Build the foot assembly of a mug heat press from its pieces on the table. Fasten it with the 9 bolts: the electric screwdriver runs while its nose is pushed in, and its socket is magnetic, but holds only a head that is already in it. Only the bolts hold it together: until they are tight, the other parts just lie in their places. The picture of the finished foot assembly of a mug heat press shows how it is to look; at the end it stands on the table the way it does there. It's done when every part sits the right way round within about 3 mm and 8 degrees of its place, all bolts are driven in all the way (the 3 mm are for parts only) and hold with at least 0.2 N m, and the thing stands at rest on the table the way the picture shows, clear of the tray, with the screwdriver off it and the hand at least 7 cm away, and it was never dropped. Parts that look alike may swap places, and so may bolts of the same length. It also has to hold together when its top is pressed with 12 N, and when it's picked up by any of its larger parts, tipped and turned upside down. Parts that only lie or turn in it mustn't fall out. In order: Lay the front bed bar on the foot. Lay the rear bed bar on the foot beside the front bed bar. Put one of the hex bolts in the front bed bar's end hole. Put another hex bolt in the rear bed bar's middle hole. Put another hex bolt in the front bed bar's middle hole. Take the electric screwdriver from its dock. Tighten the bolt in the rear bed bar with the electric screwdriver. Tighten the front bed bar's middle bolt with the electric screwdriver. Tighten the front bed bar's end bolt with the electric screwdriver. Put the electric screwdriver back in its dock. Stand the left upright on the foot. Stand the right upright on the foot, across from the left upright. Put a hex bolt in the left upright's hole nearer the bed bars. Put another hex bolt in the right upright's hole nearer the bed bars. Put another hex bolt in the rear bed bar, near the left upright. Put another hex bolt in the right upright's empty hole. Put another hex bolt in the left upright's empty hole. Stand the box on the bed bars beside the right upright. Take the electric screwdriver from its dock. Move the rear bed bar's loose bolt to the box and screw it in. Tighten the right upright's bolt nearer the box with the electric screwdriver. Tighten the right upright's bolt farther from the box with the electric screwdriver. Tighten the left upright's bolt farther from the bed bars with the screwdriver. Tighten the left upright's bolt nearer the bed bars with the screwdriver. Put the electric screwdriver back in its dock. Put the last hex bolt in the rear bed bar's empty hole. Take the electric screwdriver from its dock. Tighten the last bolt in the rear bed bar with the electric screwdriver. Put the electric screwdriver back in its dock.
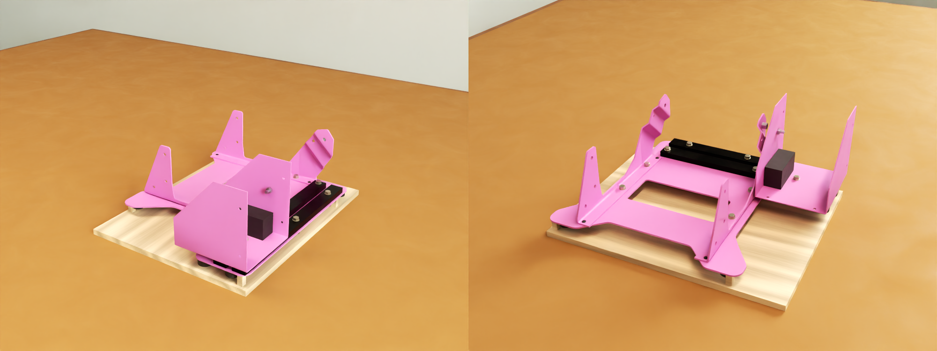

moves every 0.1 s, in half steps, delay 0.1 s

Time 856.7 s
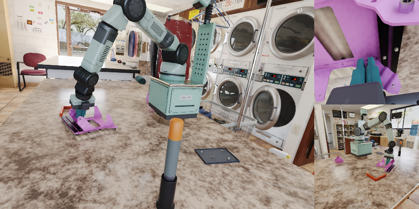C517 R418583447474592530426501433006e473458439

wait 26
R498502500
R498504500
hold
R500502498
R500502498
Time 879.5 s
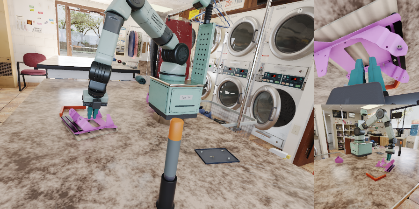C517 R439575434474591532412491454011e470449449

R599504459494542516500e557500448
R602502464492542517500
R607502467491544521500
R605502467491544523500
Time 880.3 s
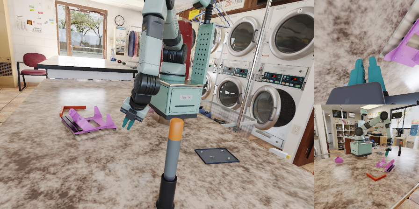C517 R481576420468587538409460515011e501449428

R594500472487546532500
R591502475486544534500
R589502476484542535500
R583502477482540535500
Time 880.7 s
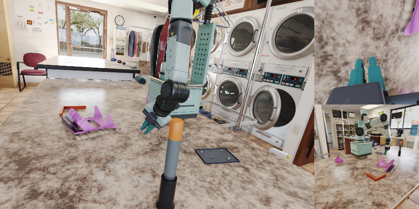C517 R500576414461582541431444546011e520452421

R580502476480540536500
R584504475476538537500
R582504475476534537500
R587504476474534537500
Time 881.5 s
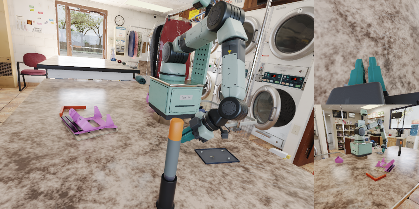C517 R536577405441571539497450586011e561464422

R592504481464526536500
R600506479461524535500
R600508479461522533500
R596512482462520530500e550566520
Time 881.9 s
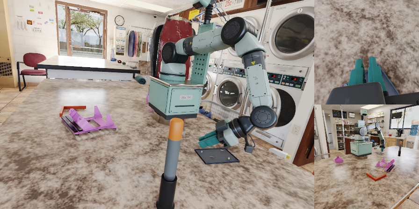C517 R556578401430564533523476594011e578474427

R577516487469516524500e522560505
R549520490479510516500e503550495
R525518494489504507500
hold
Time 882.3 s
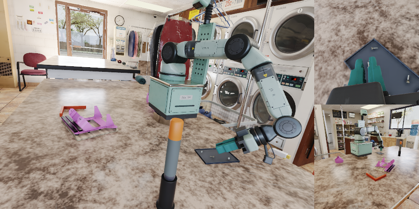C517 R570581398424559528534499594011e585487429

hold
R500500498500500500500
hold
hold
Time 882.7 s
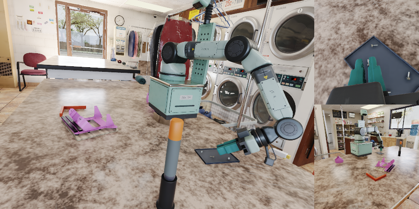C517 R570582398424559528535500594011e585489429

hold
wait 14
R497504503
R487516507500498500500
R482524509
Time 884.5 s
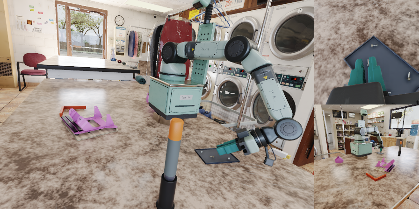C517 R570583398424559528534500594011e585489429

R485524508
R491516504
R495510503
R496506501
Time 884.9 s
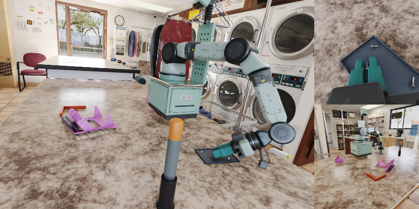C517 R567587400424559527534500594011e585490429

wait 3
R500500500
hold
hold
R498500500
R496502501
hold
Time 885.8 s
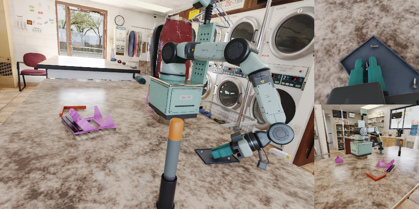C517 R567588400424559527534500594011e585491429

R496504501
hold
R498502500
R500500500500500500489
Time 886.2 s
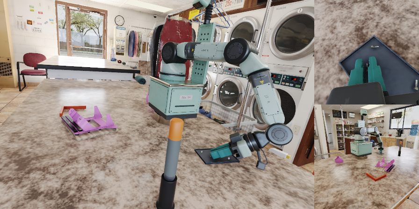C517 R566588400424559527534500594011e585491429

hold
hold
hold
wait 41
R496486499
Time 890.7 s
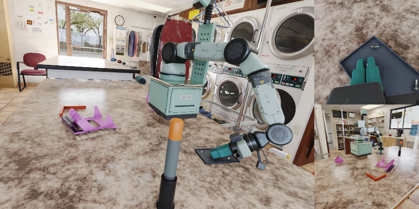C517 R566588400424559527534500594006e585491429

R489468499503500497500
R468460496510502491500e465450482
R445462493518504483500
R418468496525504475500
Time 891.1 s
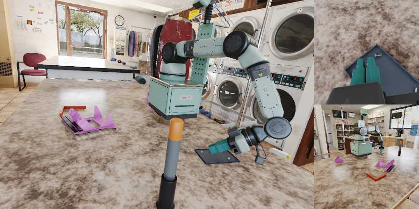C517 R561582399426560531534494594006e582485427

R403468500529504468500
R398472503528504464500
R398476503527504460500
R396478504523502459500
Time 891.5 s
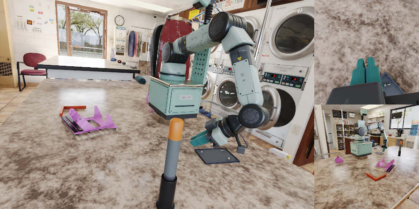C517 R542576399442568545532468589006e563472420

R398480505520502458500
R394482506516500457500
R394484506512500456500
R389482503507498455500e363472512
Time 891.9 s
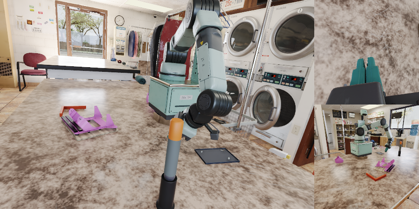C517 R521572400465576555520449583006e538463416

R395482500503498456500
R398486503500498459500
R397490508498496459500
R393492508495496462500
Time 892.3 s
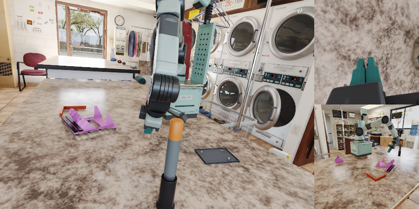C517 R498569401489582556501443582006e511459419

R395492508491496463500
R392492513487496466500
R395492518485494467500
R394494521484494469500
